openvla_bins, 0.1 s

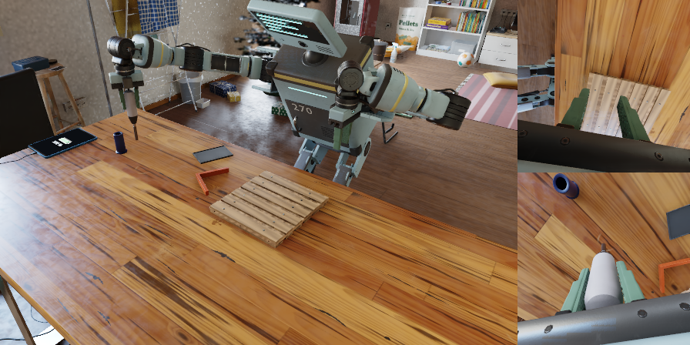R -472 -249 1450, -1 86 51, 93 -18 32, 37. L 252 -92 1197, -1 85 53, -64 41 -66, 41. Base. Camera 818, 1 -85 -53

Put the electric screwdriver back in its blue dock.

128 128 128 128 128 128 63 128 128 128 128 128 128 96 126 115 128
